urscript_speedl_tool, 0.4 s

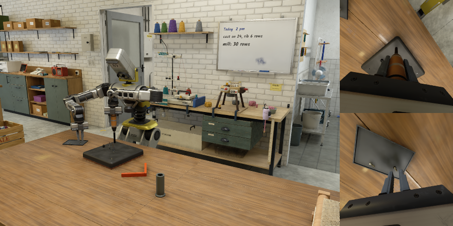R -622 629 1804, 0 100 -1, 87 0 50, 15. L -364 494 1715, -1 100 0, 100 1 2, 35. Base. Camera 666, 0 24 97, 100 0 0

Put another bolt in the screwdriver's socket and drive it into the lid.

speedl(in_tool([0.000, 0.000, 0.000, 0.00, 0.00, 0.00]), a=5) # right
rq_move(220) # right
speedl(in_tool([0.001, -0.001, 0.002, 0.00, 0.00, 0.00]), a=5) # left
rq_move(196) # left
set_base([0.000, 0.000, 0.000])
